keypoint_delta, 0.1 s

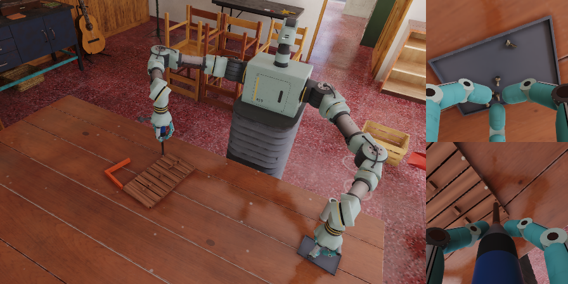R -173 853 1040, -1 100 2, 20 -1 98, 21, tips 0 -18 146, 16 8 146, -17 8 146. L 476 965 554, 0 100 0, 91 0 -41, 14, tips 0 15 132, 13 -8 133, -12 -7 132. Base. Camera 997, 5 64 77, 100 -8 0

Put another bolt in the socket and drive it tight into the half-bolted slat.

R497503498503501516497501486t498518490i473486480m530486479 L500500500t500500500i500500500m500499500 B500500500
